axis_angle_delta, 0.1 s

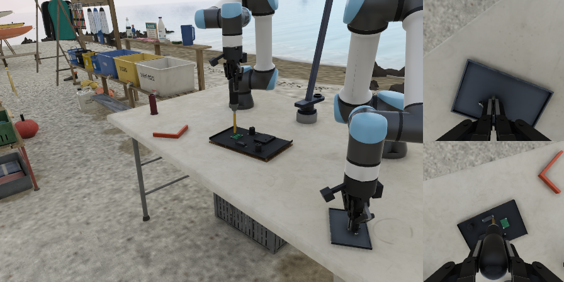R 462 -24 277, 0 0 -100, -26 -97 0, 36. L 584 586 29, 0 1 -100, -55 -84 0, 2. Camera 1263 898 590, -54 -73 -41, -79 61 -6

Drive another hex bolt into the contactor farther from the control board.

right position: 0.0 0.0 0.1; gripper: 2.1
left rotation: -0.09 0.96 -0.27 0.1; gripper: 0.3
